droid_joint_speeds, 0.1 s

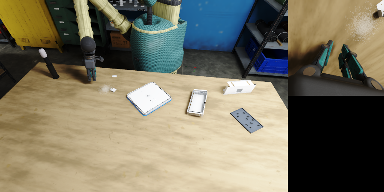R joints 145 14 49 110 -49 -59 -78, 642 43 62, 14 -3 -99, 58 82 6, 29. Torso joints 305. Base. Camera 949 886 750, -47 -50 -73, -72 69 -1

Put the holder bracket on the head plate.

[0.19, -0.07, -0.02, 0.25, -0.45, 0.29, -0.07, 0.75, 0.000, 0.000, 0.000, 0.00]
